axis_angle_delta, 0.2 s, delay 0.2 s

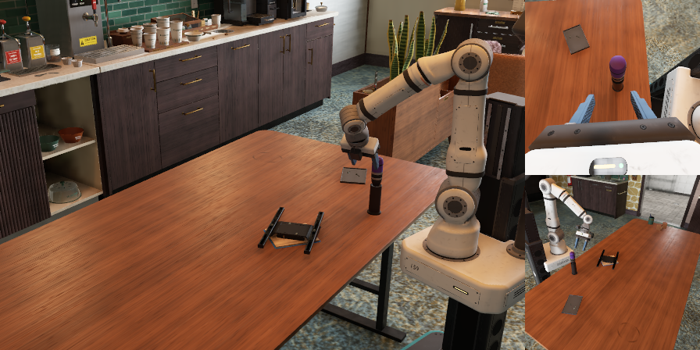R 86 -331 206, -54 -20 -82, -34 94 -1, 66. Base. Camera 1498 866 930, -59 -71 -39, -77 64 0

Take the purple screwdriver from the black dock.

position: -2.8 -0.1 -0.3; rotation: -0.03 0.29 -0.96 8.6
base: 0.0 0.0 0.0
